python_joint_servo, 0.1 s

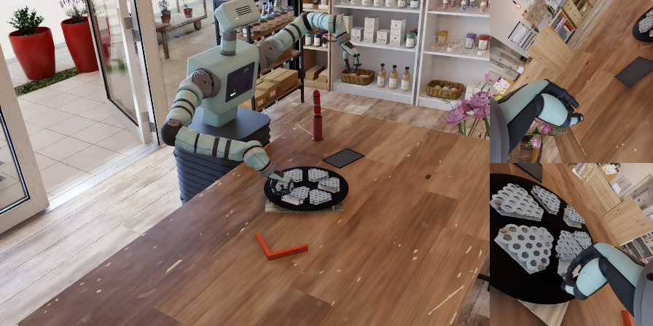R joints 48 77 -48 97 96 -49 7, 543 -331 40, -2 -2 -100, 83 56 -3, 0, tips 14 31 90, 16 45 92, 6 37 55. L joints 58 106 -28 121 115 -76 55, 469 332 296, 0 0 -100, -98 18 0, 10, tips 13 -27 105, 18 -51 105, 3 -50 105. Torso joints 186. Base. Camera 1396 -1573 1007, -55 68 -48, 80 60 -7
right.servo_j([0.829, 1.347, -0.842, 1.697, 1.680, -0.851, 0.117])
right.gripper.move(0.000)
right.move_thumb(0.014, 0.031, 0.090)
right.move_index(0.016, 0.045, 0.092)
right.move_middle(0.006, 0.037, 0.055)
left.servo_j([1.013, 1.843, -0.483, 2.119, 2.004, -1.329, 0.952])
left.gripper.move(0.010)
left.move_thumb(0.013, -0.027, 0.105)
left.move_index(0.018, -0.051, 0.105)
left.move_middle(0.003, -0.050, 0.105)
torso.move(0.186)
base.move(0.000, 0.000, 0.000)

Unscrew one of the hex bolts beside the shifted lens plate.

right.servo_j([0.833, 1.310, -0.806, 1.605, 1.929, -0.944, -0.253])
right.move_thumb(0.015, 0.033, 0.089)
right.move_index(0.017, 0.041, 0.090)
left.move_thumb(0.013, -0.028, 0.105)
